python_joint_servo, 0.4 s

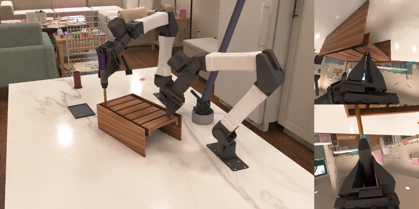R joints 30 -7 103 24 87 -2, 425 -78 1001, 72 48 -50, -56 83 -1, 30. L joints 55 -34 133 46 108 23, 221 129 885, 56 -28 -78, 45 89 0, 5. Camera 699 1231 1443, -33 -86 -40, -93 36 0
right.servo_j([0.530, -0.125, 1.802, 0.412, 1.523, -0.035])
right.gripper.move(0.030)
left.servo_j([0.965, -0.587, 2.317, 0.796, 1.877, 0.400])
left.gripper.move(0.005)

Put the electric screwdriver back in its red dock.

right.servo_j([0.526, -0.124, 1.742, 0.427, 1.513, -0.038])
right.gripper.move(0.020)
